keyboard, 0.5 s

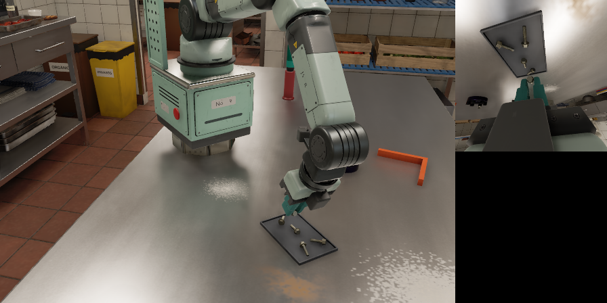R 135 486 692, -20 86 47, -92 0 -39, 14. Camera 1318, 0 46 89, 100 0 0

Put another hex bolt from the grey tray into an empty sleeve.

> d33 r7 w58 k10 q17 l6 x13
